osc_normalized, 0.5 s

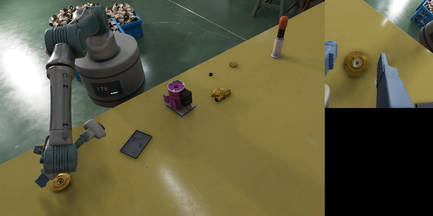R 654 -50 72, -48 -44 -75, -76 64 11, 82. Base. Camera 1142 394 781, -70 -10 -71, -1 99 -13

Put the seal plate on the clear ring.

[0.027, -0.024, -0.142, -0.063, 0.087, 0.255, -0.83, 0.000, 0.000, 0.000]
